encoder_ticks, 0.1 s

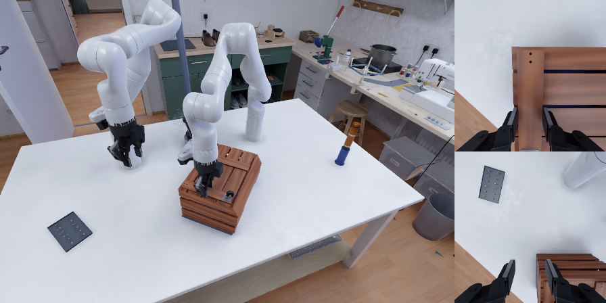R joints 78 34 109 107 -32 86 -96, 378 -282 299, 0 0 -100, -73 68 0, 47. L joints 48 43 10 65 -8 73 94, 489 -72 188, 0 0 -100, -74 68 0, 36. Camera 1016 -216 807, -71 29 -64, 36 93 3
2938,2434,3290,3264,1684,3029,955,47,2592,2542,2164,2782,1963,2878,3122,36

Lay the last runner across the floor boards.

2939,2433,3291,3264,1683,3028,955,47,2592,2542,2165,2786,1963,2873,3120,26
